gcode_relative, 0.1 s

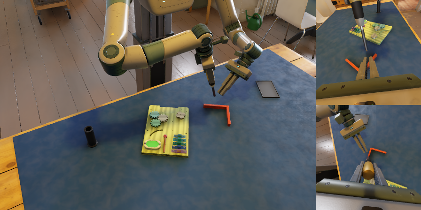R 493 -19 1009, -5 37 -93, 90 -39 -21, 34. L 473 88 857, 13 -73 -67, -99 -15 -3, 8. Base. Camera 1206 -673 1736, -64 34 -69, 47 88 0

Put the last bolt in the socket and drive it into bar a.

T1 G91 G1 X5.3 Y-12.1 Z-1.0 A-1.5 B-0.2 C0.0 S0.3
T2 G91 G1 X-2.3 Y23.2 Z4.1 A4.7 B-1.4 C-2.9 S9.2
